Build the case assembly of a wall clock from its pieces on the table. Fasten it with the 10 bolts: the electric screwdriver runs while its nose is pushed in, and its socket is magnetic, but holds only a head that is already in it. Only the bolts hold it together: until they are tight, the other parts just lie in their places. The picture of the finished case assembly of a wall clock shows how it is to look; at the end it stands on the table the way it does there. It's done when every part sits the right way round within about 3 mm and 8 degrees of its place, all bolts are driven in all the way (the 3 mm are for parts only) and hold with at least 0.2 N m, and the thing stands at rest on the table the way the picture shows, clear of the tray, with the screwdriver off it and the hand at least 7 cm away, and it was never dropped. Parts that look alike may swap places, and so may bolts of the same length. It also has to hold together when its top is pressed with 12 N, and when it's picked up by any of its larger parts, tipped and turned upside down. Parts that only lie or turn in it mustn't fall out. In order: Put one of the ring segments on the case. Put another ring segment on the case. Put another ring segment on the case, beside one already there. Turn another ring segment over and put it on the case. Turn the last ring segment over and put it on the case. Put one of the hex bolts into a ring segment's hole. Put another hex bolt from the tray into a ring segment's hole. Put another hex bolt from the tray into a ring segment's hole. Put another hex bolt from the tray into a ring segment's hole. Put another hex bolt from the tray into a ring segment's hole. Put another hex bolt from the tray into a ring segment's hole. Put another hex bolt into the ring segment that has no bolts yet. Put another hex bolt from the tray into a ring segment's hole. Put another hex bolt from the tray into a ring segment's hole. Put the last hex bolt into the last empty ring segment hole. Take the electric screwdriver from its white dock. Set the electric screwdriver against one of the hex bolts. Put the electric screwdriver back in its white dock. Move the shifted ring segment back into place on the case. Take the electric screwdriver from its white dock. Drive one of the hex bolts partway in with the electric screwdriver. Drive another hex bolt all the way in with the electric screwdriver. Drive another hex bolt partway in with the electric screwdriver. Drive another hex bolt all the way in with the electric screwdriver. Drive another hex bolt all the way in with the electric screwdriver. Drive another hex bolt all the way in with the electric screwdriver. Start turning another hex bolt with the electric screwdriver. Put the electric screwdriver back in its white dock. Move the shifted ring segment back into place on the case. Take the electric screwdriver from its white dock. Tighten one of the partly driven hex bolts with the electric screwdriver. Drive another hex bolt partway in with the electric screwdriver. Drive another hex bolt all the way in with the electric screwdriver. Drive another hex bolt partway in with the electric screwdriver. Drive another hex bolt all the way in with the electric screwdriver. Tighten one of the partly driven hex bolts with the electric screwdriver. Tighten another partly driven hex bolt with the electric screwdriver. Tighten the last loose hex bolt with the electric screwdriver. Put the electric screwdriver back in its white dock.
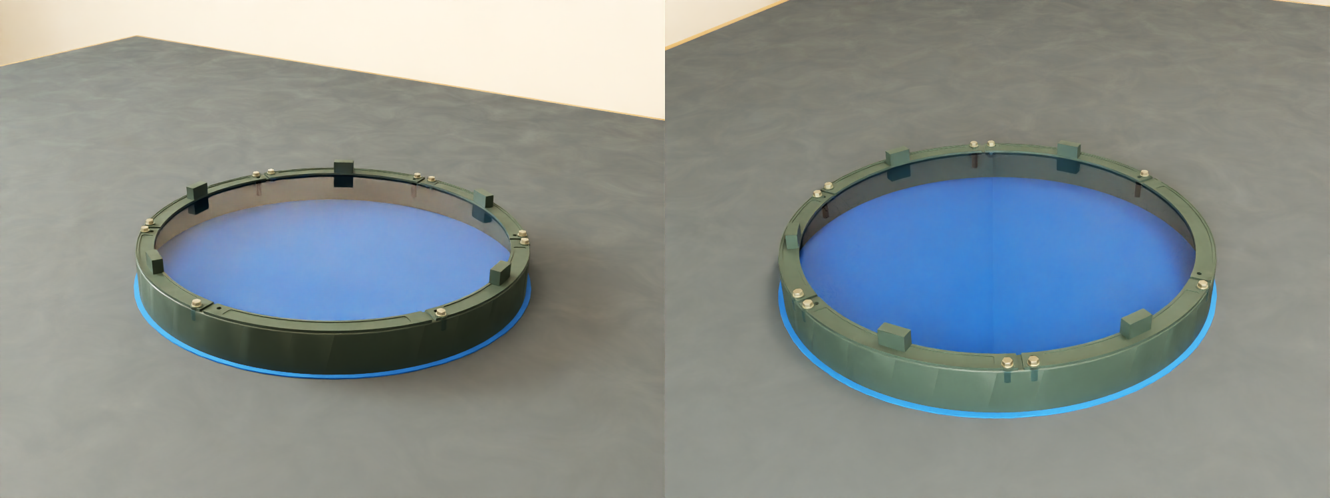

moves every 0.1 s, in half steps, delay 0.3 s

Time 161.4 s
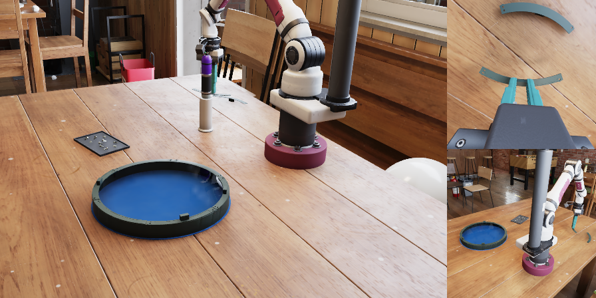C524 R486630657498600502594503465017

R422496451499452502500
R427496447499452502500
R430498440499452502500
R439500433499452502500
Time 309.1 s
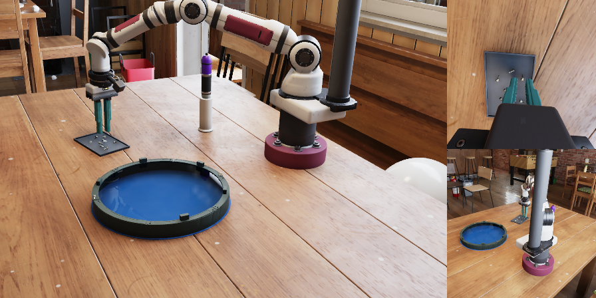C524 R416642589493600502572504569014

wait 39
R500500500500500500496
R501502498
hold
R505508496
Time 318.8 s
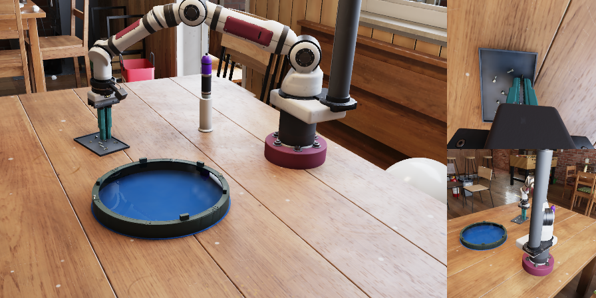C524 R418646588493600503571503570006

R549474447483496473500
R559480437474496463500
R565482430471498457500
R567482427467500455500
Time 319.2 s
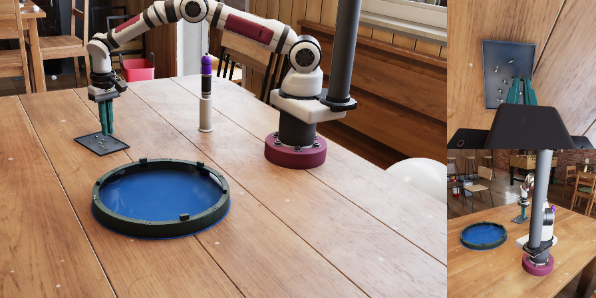C524 R421641584500600499571501570006

R566482429462502457500
R563482430459506458500
R562482427457508458500
R561482426455508462500
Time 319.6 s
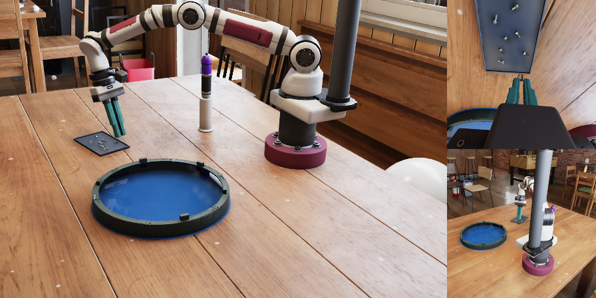C524 R436636568531592477570495572006

R560480428455510466500
R560478428456510467500
R561480426457508470500
R557488433461504475500
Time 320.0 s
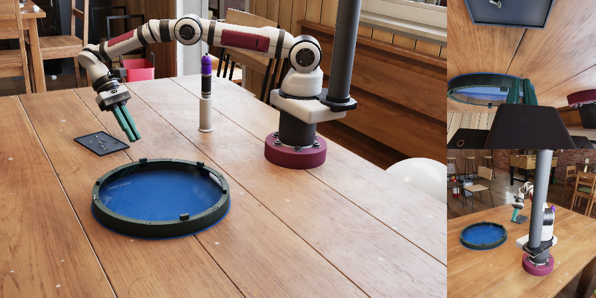C524 R447632554550573453572497570006

R547498443469502481500
R532510463480502487500
R515518481490502493500
R507516492
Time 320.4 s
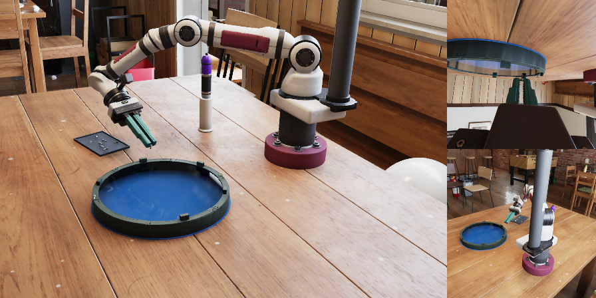C524 R459628539559544432575502566006

R504510497498502499500
hold
R500500500500500500500
hold
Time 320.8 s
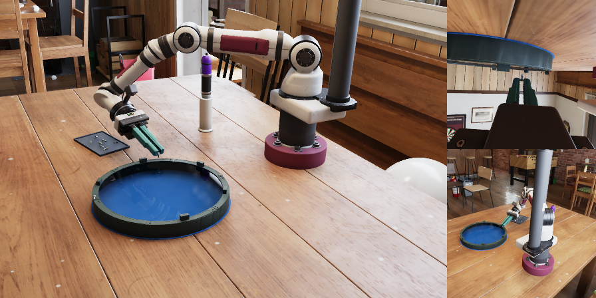C524 R464630534560533428576503565006

hold
hold
hold
hold
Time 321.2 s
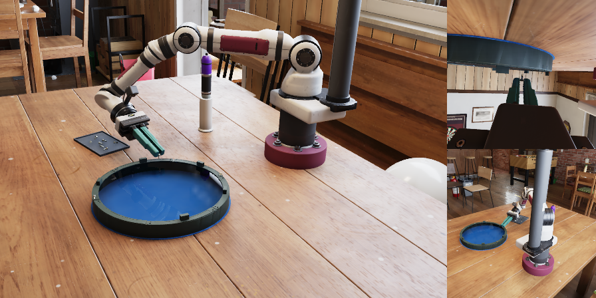C524 R464631534560533427576503565006

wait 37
R502500501
R509500505
R517502511
R523502517
R526504519
R524506515
R517508511
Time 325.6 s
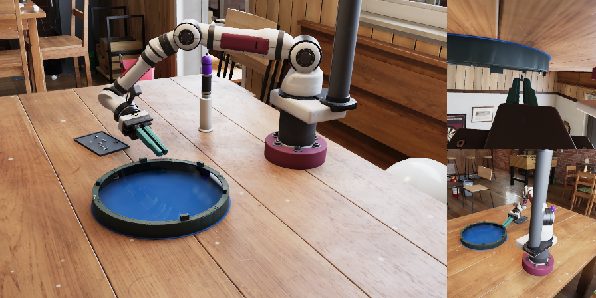C524 R466631535560533427577503564006

R508506507
R504506505
R502506501
R501506498
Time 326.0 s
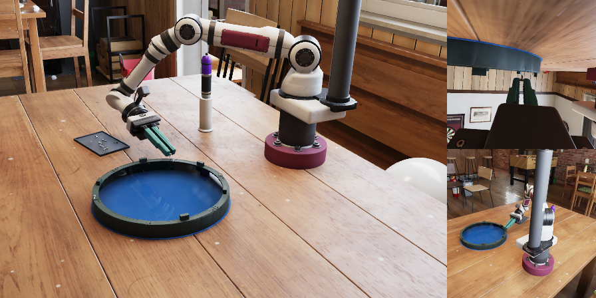C524 R471632538560533427576503564006

R499504497
hold
hold
hold
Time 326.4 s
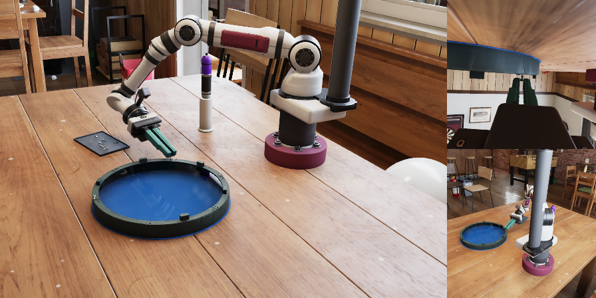C524 R471633538560533427576503565006

R502502501
hold
hold
R499498502
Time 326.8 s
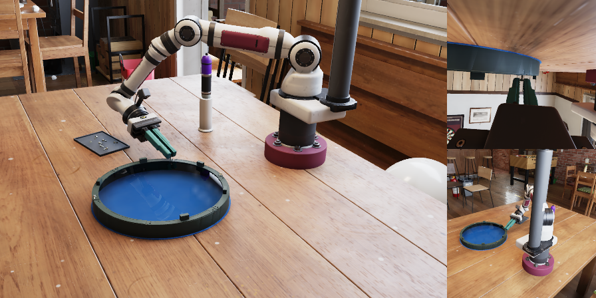C524 R471634538560533427576503565006

R498498499
R498500499
hold
R498502499
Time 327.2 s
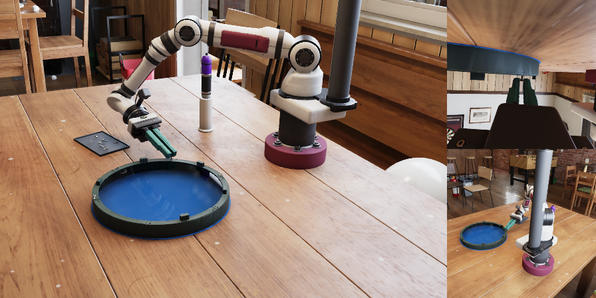C524 R471634539560533427576503565006

hold
R501502498
hold
hold
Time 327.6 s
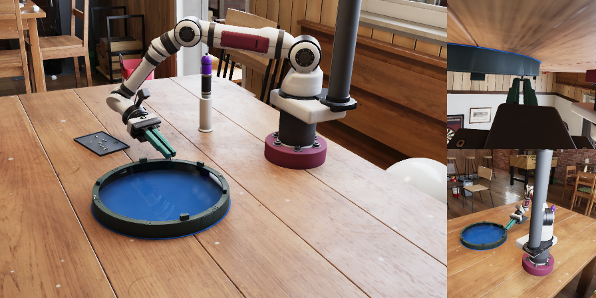C524 R471634538560533427576503565006

hold
hold
hold
hold
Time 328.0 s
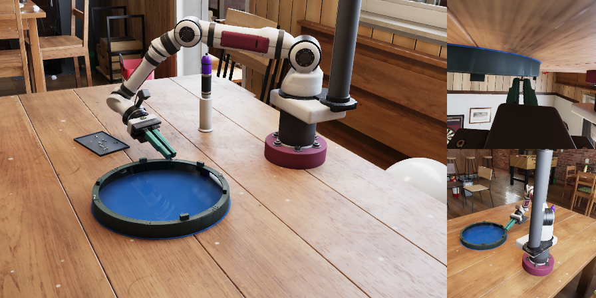C524 R471634538560533427576503565006

hold
hold
hold
hold
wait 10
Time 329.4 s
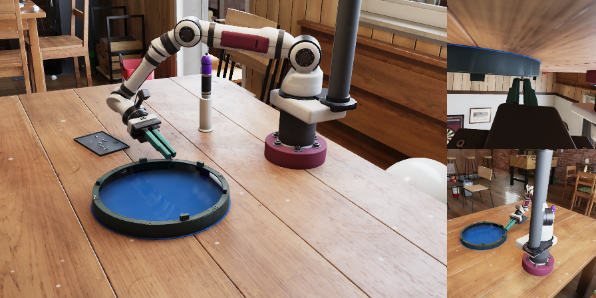C524 R471634538560533427576503565006

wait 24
R499502502
R499502502500500500514
R500502500500500500505
hold
hold
hold
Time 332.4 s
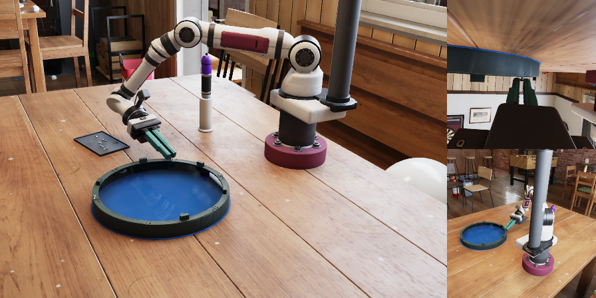C524 R471634538560533427576503565007

hold
R500498500
R500496500
R497492501502500501500
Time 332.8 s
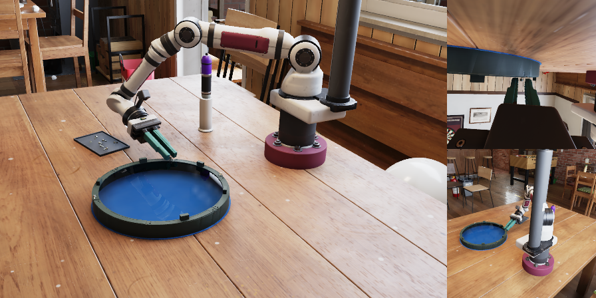C524 R471634538560533427576503565011

R493484505504498502500
R482482513510498503500
R464488524519498508500
R448496533526498512500
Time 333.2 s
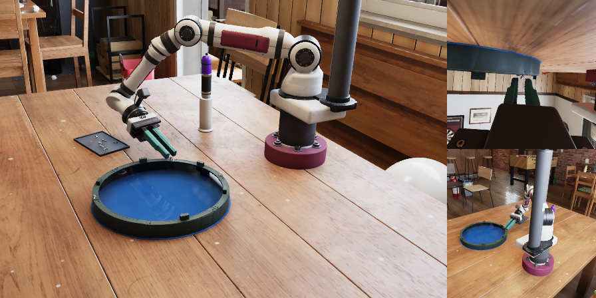C524 R470633538560534428576503565011

R436504543534498514500
R430510549541498517503
R430512549543496521500
R429514548543498526500
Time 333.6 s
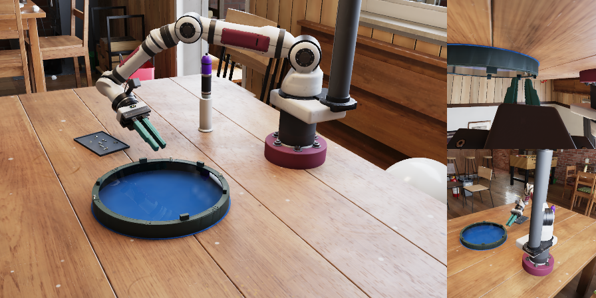C524 R460631546558551437575496566011

R430514549544500528500
R430512551543502530500
R428510550542504532500
R425510550541506534500
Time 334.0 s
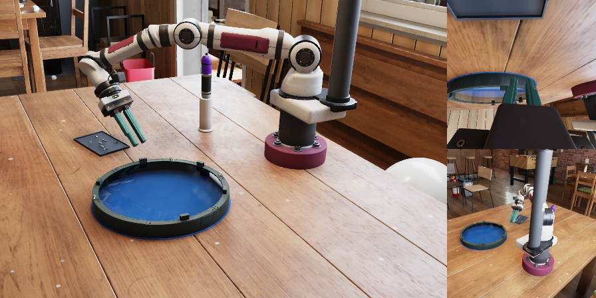C524 R447634555550574455575489565014

R423508549537508536500
R420508548534510539500
R418508547531514539500
R420508548527514538500
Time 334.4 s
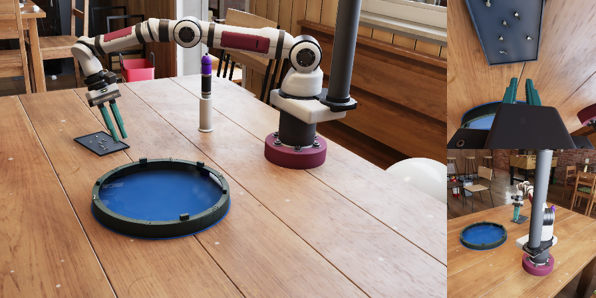C524 R430637567527595482581488558014

R427510542521512532500
R440514536516510525500
R460516524511506517500
R477516513506502510500
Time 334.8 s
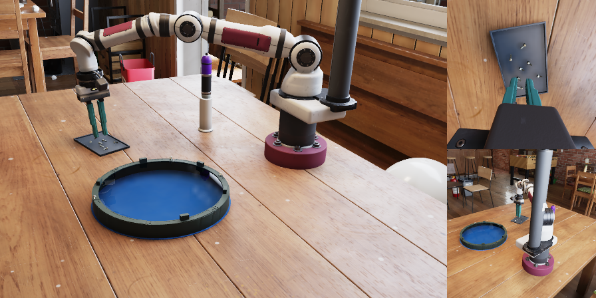C524 R415638576504600498587497550014

R491514504
hold
hold
hold
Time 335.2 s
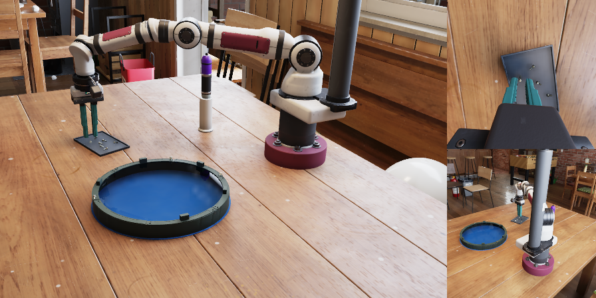C524 R408642580495600504589503546014

R500502500
hold
hold
hold
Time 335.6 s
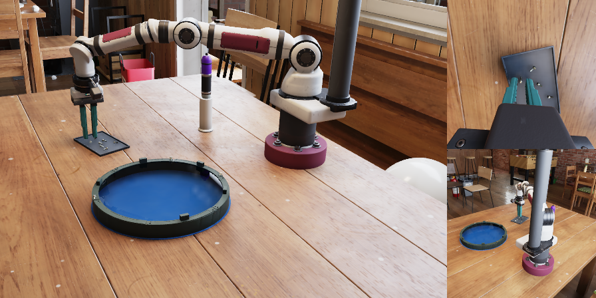C524 R408642581494600505588503547014

hold
hold
hold
hold
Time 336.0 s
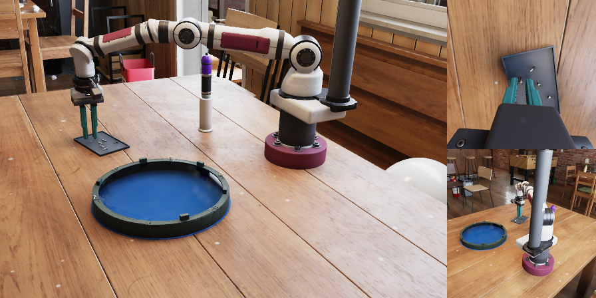C524 R408642581494600505588503547014

hold
hold
hold
hold
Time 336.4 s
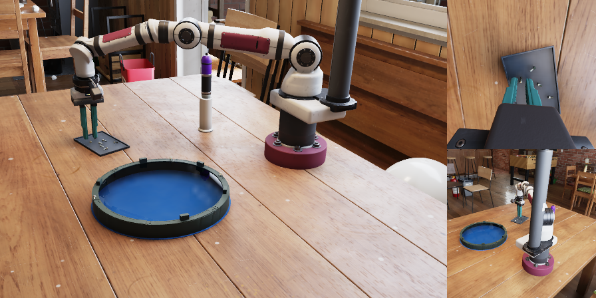C524 R408642581494600505588503547014

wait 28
R500500500500502500496
R499500497
R501504494500500500500
R504512488
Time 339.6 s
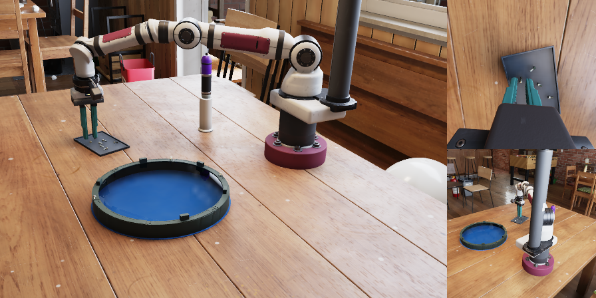C524 R408642581494600505589503546014

R504516488
R504516493
R501512498
R500506500
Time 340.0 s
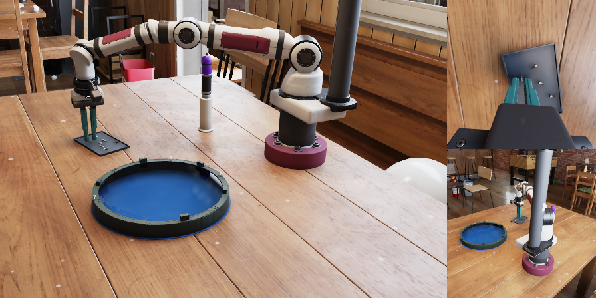C524 R409644579494600505589503546010

R499504502
hold
R500502500
R500502500500500500490
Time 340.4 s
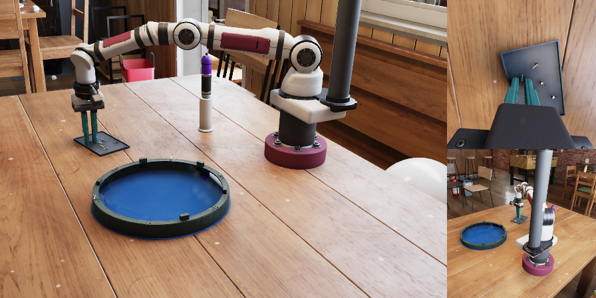C524 R409646578494600504589503546010

hold
hold
hold
hold
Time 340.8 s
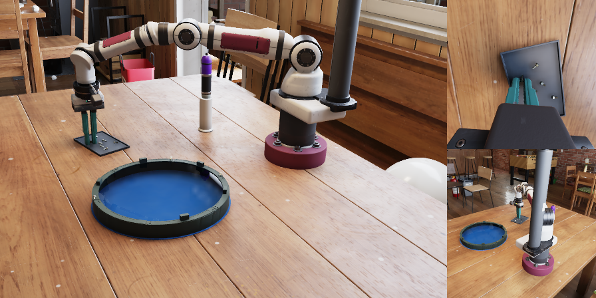C524 R409646578494600504589503546007

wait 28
R500500500
R500494500
R502478496498500499500
R504460493495500497500
R513452475491500495500
R524450452487500495500
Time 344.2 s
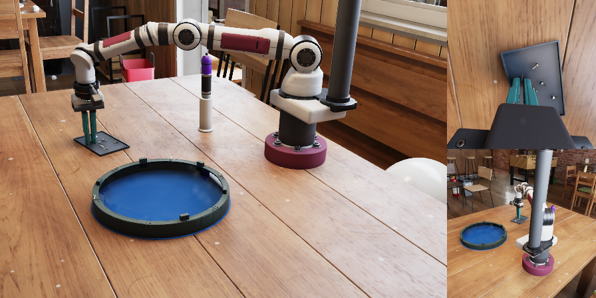C524 R409646578494600504589503546006

R534462425481500492500
R540476405477500488500
R542486398475500487500
R542490398473498488500
